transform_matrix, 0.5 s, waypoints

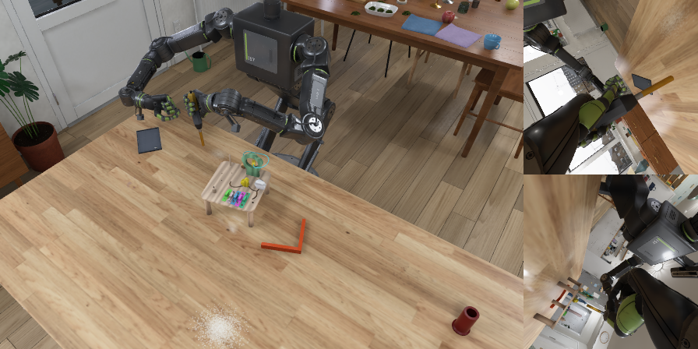R 465 -159 917, 38 92 -9, -92 38 0, 0, tips 18 40 106, 19 53 108, 7 44 69, -10 41 61, -22 40 55. L 531 -18 1040, 66 -66 -36, 75 63 22, 0, tips 65 -96 79, 21 -30 73, 5 -28 61, -11 -27 55, -27 -34 64. Base. Camera 1253 895 1890, -55 -43 -71, -60 80 -2
right matrix: -0.037 -0.925 0.379 0.465 -0.079 0.381 0.921 -0.159 -0.996 0.004 -0.087 0.917; gripper: 0.000; thumb: 0.018 0.040 0.106; index: 0.019 0.053 0.108; middle: 0.007 0.044 0.069; ring: -0.010 0.041 0.061; little: -0.022 0.040 0.055
left matrix: -0.081 0.750 0.657 0.531 0.413 0.625 -0.662 -0.018 -0.907 0.218 -0.360 1.040; gripper: 0.000; thumb: 0.065 -0.096 0.079; index: 0.021 -0.030 0.073; middle: 0.005 -0.028 0.061; ring: -0.011 -0.027 0.055; little: -0.027 -0.034 0.064
base: 0.000 0.000 0.000

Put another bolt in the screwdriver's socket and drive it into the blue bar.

right matrix: 0.017 -0.962 0.273 0.466 0.077 0.273 0.959 -0.123 -0.997 0.005 0.079 0.934; thumb: 0.018 0.041 0.106; index: 0.019 0.051 0.107; middle: 0.007 0.044 0.068; ring: -0.010 0.041 0.060; little: -0.021 0.040 0.055
left matrix: -0.061 0.814 0.578 0.500 0.349 0.560 -0.752 -0.078 -0.935 0.156 -0.318 1.051; thumb: 0.064 -0.096 0.080; index: 0.021 -0.030 0.068; middle: 0.005 -0.030 0.060; ring: -0.012 -0.028 0.052; little: -0.027 -0.035 0.062
